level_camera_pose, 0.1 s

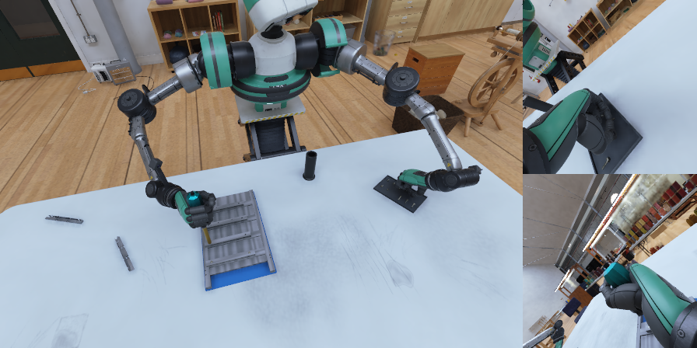R -126 489 384, 100 -4 4, 4 -18 -98, 0, tips 36 65 101, 20 36 71, 5 34 71, -9 29 68, -20 28 67. L 479 695 573, -6 100 5, 37 7 -93, 0, tips 18 -40 106, 19 -53 108, 7 -45 65, -10 -42 57, -22 -41 53. Base. Camera 694, -4 71 70, 100 5 0
R469622346600496504504482402000t500500500i500500500m500500500r500500500l500500500 L620674393494600505537507407000t500500500i500500500m500500500r500500500l500500500 B500500500

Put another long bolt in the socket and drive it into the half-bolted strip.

R468622346600495504503482402000t498506497i501509483m500511484r499511484l499511482 L620670393t500496498i500503499m500500501l501500500
